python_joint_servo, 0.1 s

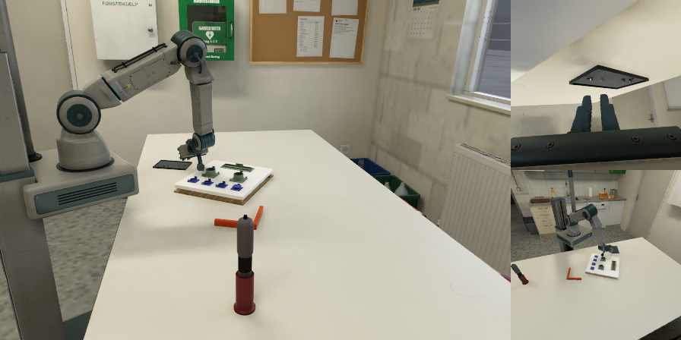R joints 14 57 17 116 -96 -42 -169, 511 188 57, 11 83 -55, -99 13 0, 12. Torso joints 546. Base. Camera -253 -1186 569, 60 72 -34, 77 -64 2
arm.servo_j([0.252, 1.001, 0.301, 2.017, -1.674, -0.735, -2.947])
arm.gripper.move(0.012)
torso.move(0.546)
base.move(0.000, 0.000, 0.000)

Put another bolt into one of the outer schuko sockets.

arm.servo_j([0.251, 1.035, 0.297, 2.001, -1.722, -0.765, -2.955])
